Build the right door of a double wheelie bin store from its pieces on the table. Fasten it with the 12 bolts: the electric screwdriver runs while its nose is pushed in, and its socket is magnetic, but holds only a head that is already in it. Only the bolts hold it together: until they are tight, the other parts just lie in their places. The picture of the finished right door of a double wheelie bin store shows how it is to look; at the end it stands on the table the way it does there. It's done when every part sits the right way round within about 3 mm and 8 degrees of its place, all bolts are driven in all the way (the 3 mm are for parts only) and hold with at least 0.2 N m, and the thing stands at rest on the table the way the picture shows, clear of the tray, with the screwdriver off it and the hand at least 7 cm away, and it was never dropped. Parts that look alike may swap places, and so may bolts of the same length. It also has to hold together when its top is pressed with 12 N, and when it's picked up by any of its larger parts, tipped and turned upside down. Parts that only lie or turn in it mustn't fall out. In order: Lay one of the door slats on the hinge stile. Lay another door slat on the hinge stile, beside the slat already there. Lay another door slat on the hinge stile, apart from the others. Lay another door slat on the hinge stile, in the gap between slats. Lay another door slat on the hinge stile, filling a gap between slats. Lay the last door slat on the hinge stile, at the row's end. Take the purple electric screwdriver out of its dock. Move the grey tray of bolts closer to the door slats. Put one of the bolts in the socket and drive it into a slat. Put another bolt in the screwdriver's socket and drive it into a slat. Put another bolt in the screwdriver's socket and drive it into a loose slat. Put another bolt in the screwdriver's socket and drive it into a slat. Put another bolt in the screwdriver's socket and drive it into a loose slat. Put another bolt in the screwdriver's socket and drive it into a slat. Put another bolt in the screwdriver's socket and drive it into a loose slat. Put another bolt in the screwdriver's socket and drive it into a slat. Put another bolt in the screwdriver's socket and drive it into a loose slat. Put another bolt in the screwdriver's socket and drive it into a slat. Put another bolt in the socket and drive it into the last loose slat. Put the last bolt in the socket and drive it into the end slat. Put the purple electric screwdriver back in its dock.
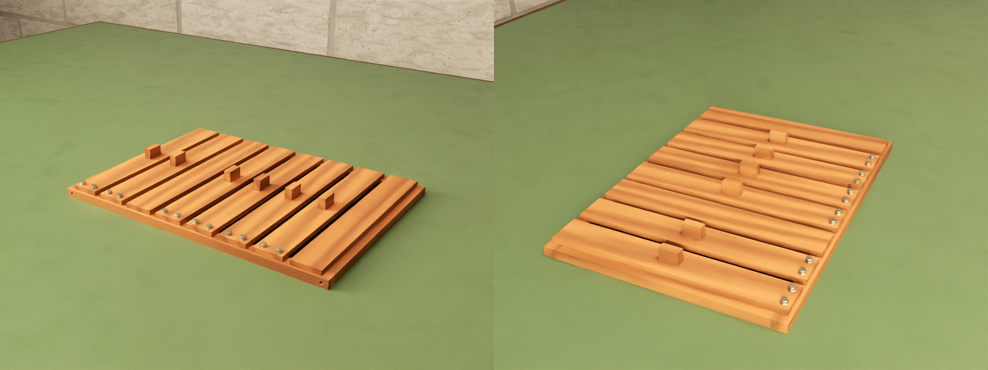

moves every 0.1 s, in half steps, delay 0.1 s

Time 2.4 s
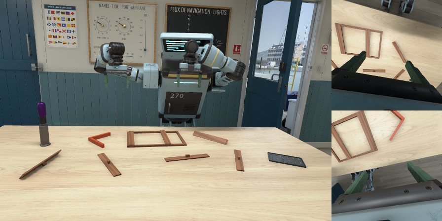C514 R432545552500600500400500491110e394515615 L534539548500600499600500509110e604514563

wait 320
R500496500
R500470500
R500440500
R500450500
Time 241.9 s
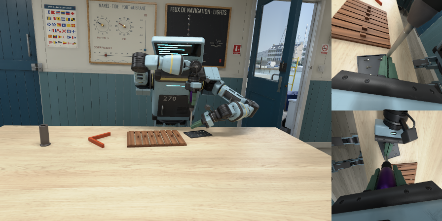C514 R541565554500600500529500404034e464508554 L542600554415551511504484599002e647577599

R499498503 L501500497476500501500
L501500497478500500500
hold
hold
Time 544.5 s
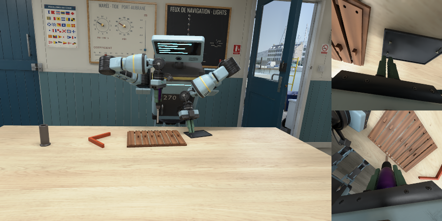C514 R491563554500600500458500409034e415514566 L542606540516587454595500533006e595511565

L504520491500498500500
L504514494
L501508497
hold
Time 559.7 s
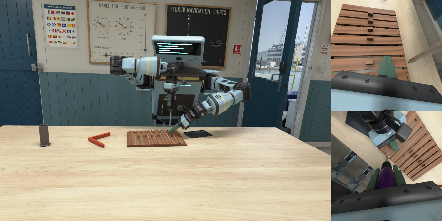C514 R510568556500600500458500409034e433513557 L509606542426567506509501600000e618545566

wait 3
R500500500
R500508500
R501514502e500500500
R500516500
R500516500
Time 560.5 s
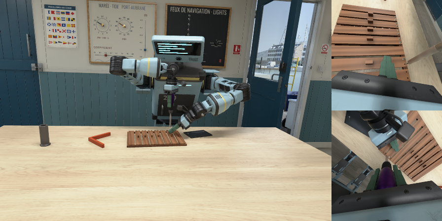C514 R510570556500600500458500409034e433513557 L509606542426567506509501600000e618545566

R500514500
R500510500
R500506500
R500506500
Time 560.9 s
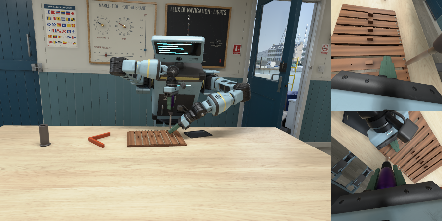C514 R510572556500600500458500409034e433514556 L509606542426567506509501600000e618545566

hold
hold
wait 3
R499502498
hold
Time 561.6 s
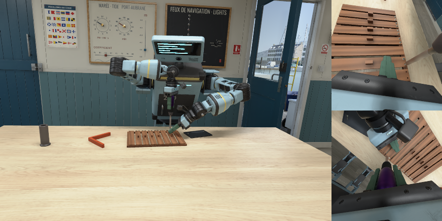C514 R510573556500600500458500409034e433515556 L509606542426567506509501600000e618545566

R499502498
R496502497
R497502499
R499504503
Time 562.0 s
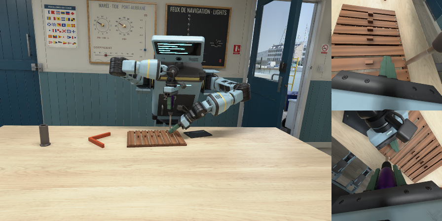C514 R510572556501600500458500409034e432515556 L509606542426567506509501600000e618545566

R501506502
hold
hold
R500500500
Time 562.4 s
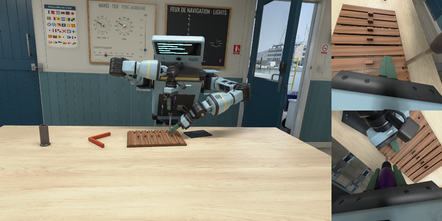C514 R510574556500600500458500409034e433515556 L509606542426567506509501600000e618545566

hold
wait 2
R500500500
R500506500
R500514500
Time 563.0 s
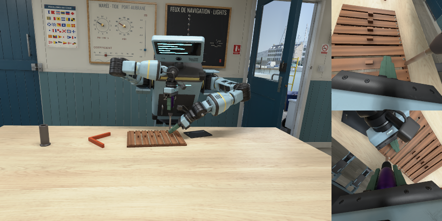C514 R510574556500600500458500409034e433515556 L509606542426567506509501600000e618545566

R500516500
R500514500
hold
hold
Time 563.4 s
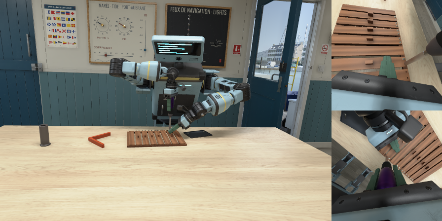C514 R510575556500600500458500409034e433516556 L509606542426567506509501600000e618545566

hold
hold
hold
hold
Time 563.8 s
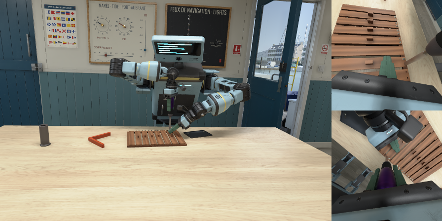C514 R510575556500600500458500409034e433516556 L509606542426567506509501600000e618545566

hold
hold
R500510500
hold
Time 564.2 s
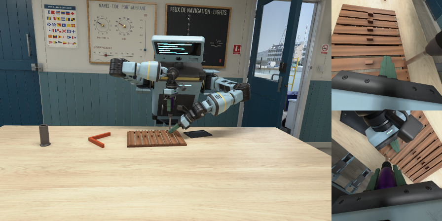C514 R510576556500600500458500409034e433516556 L509606542426567506509501600000e618545566

hold
hold
hold
R502510499
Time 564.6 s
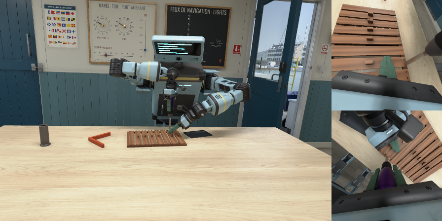C514 R510576556500600500458500409034e433516556 L509606542426567506509501600000e618545566

hold
hold
hold
hold
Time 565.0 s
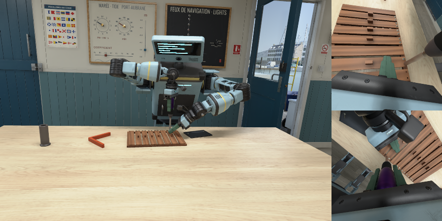C514 R510576556500600500458500409034e433516556 L509606542426567506509501600000e618545566

hold
R500510500
hold
hold
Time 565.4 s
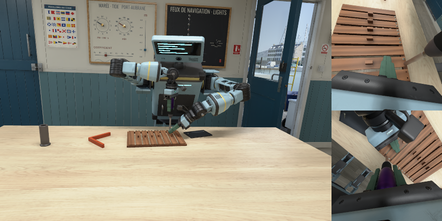C514 R510576556500600500458500409034e433517556 L509606542426567506509501600000e618545566

hold
hold
hold
R500510500
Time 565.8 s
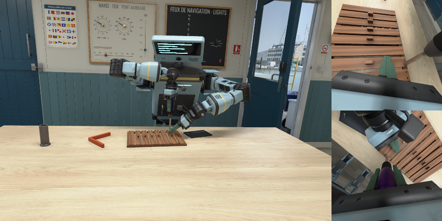C514 R510576556500600500458500409034e433517556 L509606542426567506509501600000e618545566

hold
hold
hold
hold
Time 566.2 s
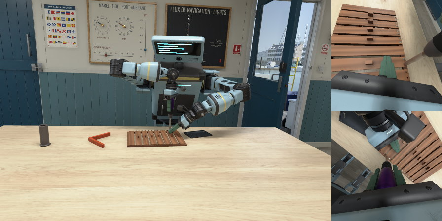C514 R510576556500600500458500409034e433517556 L509606542426567506509501600000e618545566

hold
hold
hold
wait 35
R499506498
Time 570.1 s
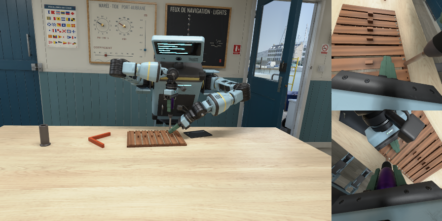C514 R510576556500600500458500409034e433517556 L509606542426567506509501600000e618545566

R501500497
R502492499
R500486500
R500478500
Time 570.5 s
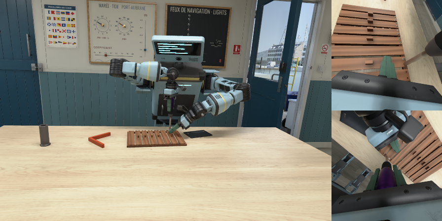C514 R510575556500600500458500409034e433516556 L509606542426567506509501600000e618545566

R500468500
R499468498 L502498499
R499468498 L503484501
R500466500 L506470504495506498514
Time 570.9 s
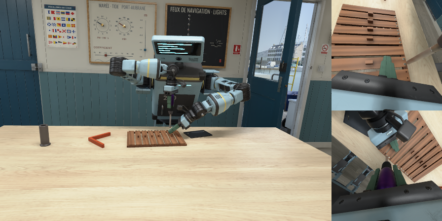C514 R510570556500600500458500409034e433514556 L509606542426567506509500600000e618545566

R501464502 L518468509479524497508
R501470502 L531476513462542496500
L537488515453554495500
R500496500 L539498516448562495500e521500512
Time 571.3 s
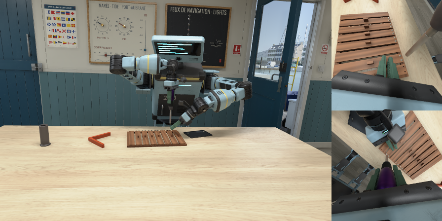C514 R510563556500600500458500409034e433511557 L512600543428569508525515596006e621543567

L537500515449566496500
L537502515449568496500
L538504517450568498500
L539502516453568499500e519504511
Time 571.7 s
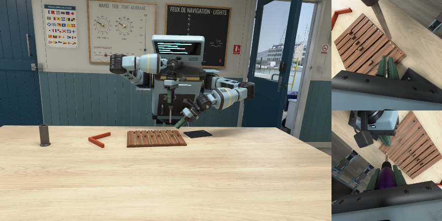C514 R510563556500600500458500409034e433511558 L520599547436576513565545562006e626544570

L539502516455568500500
L537502515456570502500
L538502514458572501500e513502509
L538502514459574503500
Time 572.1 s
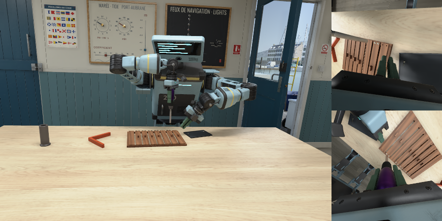C514 R510563556500600500458500409034e433511558 L529600550443580517582557505006e630545572

L538500514460574504500
L539502516462574504500e516500510
L539500516464576504500
L539500516467576505500
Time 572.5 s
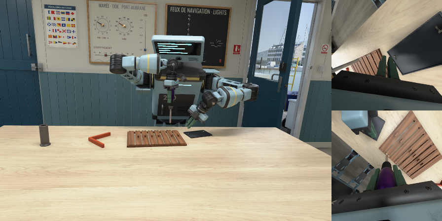C514 R510563556500600500458500409034e433511558 L538600554453586521563549440006e634546575

L538502514468578507500e512500510
L538502514470578508500
L538502513470578508500
L538502513473578509500
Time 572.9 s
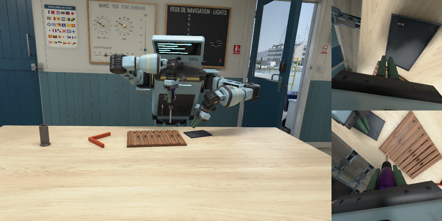C514 R510563556500600500458500409034e433511558 L546600557461588525521535409006e637546577

L540500513476580510500e511498508
L540498513479580511500
L538498514479580511500
L538500517481580512500e512500510
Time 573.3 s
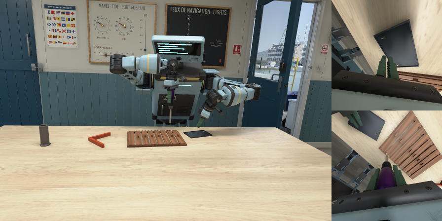C514 R510563556500600500458500409034e433511558 L555600560471591529457515411006e640547580

L539502516484582513500
L534506514486572512500
L523516511491548509500
L513520507497524504500
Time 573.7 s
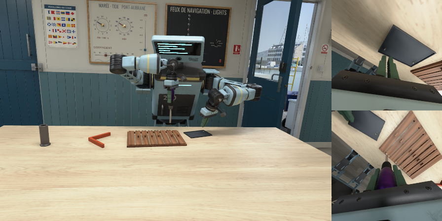C514 R510563556500600500458500409034e433511558 L563601563480593532419502442006e642547581

hold
hold
hold
hold
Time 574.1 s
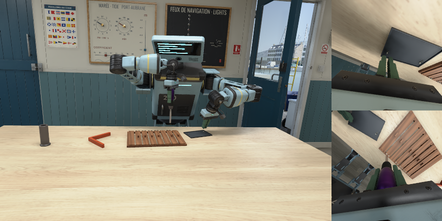C514 R510563556500600500458500409034e433511558 L564603564482593533413500451006e642549582

L502500499
hold
L500500500
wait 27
L500502500
L498508501500502500500
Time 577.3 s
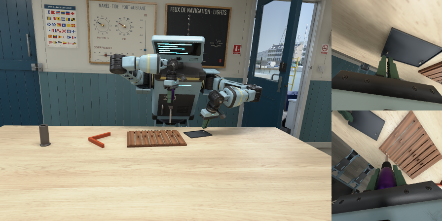C514 R510563556500600500458500409034e433511558 L564603564482593533413500451006e642549582

L497516504500504500500
L496522504500506500500
L495524507e496506496
Re499494503 L496520506500502500500
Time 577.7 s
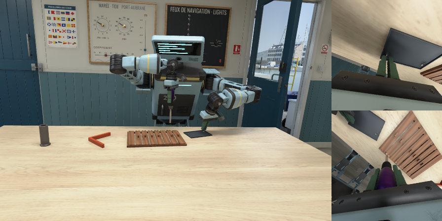C514 R510563556500600500458500409034e433511558 L564608565483593534411500454006e641551581

L498512505
L499508503
hold
hold
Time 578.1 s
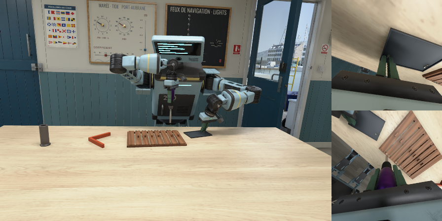C514 R510563556500600500458500409034e433510558 L563609565483593533411500454006e641551581

L500502500500500500494
hold
hold
hold
hold
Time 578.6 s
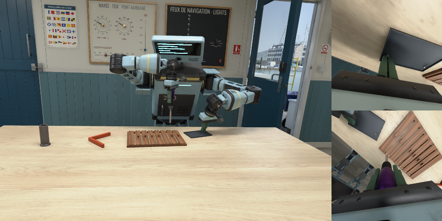C514 R510563556500600500458500409034e433510558 L563609565482593533411500454002e641551581

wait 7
R502498499 L502496499
R509498500 L504486496
R513496500500498500500 L504476491502490499500
R519494502 L502472490504474496500
R521494501500498500500 L498476492510454493500
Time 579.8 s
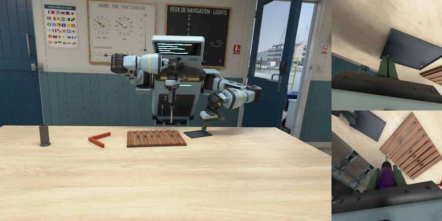C514 R512563556500600500458500409034e434510557 L564606564481592533414501449002e641550581

R522496500500496500500 L497482495513436491500
R521496498 L496490497517426489500e516490514
R522494500500496500500 L495490498521422489500
R522492500 L494490496524424490500
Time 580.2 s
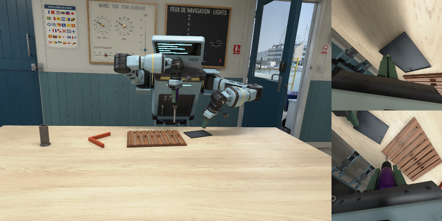C514 R517562556500600500461500408034e440510556 L563602563471590532454516413002e645547584

R522494500499498498500 L494490496524422490500
R522496500499498498500 L494490496526424489500e514492515
R521496501500496500500 L492490497529426490500
R521494501 L491490496532426493500
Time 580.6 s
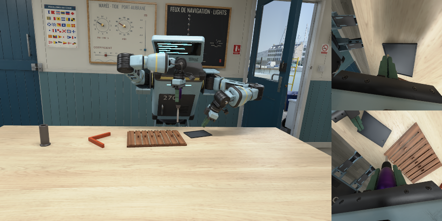C514 R522561556501600500462500407034e443509555 L561600562461587530502533406002e647547587

R521494501500498500500 L493492495534426492500e513494513
R522494500500496500500 L492492493537428493500
R523494502 L490494494538428492500
R522494500500498500500 L489498492541428493500
